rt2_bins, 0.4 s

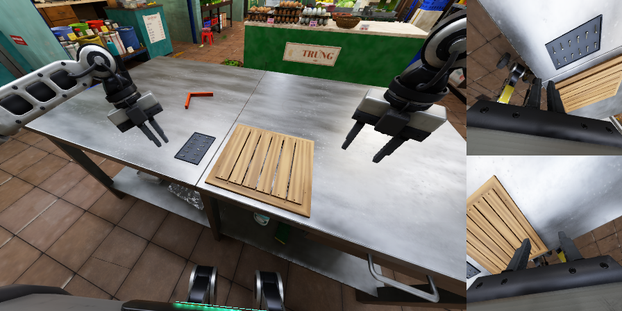R 391 -269 930, 0 0 -100, -57 -82 0, 54. L 437 239 881, -8 -34 -94, 57 -79 24, 12. Base. Head 4 48. Camera 118 6 1193, 66 5 -75, 8 -100 0

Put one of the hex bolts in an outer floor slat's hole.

0 128 128 128 128 128 128 129 152 112 103 99 179 192 227 128 128 128 128 128
